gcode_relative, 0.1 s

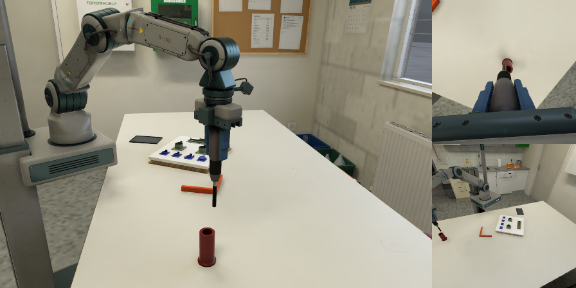R 205 -641 289, 0 1 -100, 7 -100 -1, 34. Base. Camera -253 -1186 569, 60 72 -34, 77 -64 2

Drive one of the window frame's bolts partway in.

G91 G1 X18.1 Y7.6 Z9.3 A0.0 B0.0 C0.0 S0.2
